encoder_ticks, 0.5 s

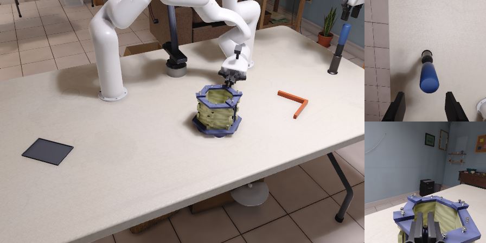R joints 86 48 -11 94 -62 104 138, 389 53 914, 74 -67 2, -67 -74 7, 6. L joints -5 -11 -48 115 -8 72 -44, 305 697 1045, 0 0 -100, 10 -99 0, 56. Camera 1307 -566 1572, -72 33 -62, 42 91 0
3026,2597,1921,3112,1344,3230,3620,6,1991,1923,1507,3362,1952,2866,1553,56

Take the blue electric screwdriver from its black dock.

3027,2593,1922,3119,1341,3226,3622,21,1991,1923,1507,3362,1952,2866,1553,56
